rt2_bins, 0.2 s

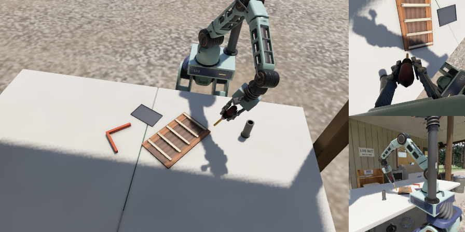R 476 118 178, -14 -33 -93, -46 -81 36, 30. Base. Camera 1290 -49 1035, -66 -6 -75, -15 99 5

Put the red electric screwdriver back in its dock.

0 120 144 146 147 117 128 252 128 128 128
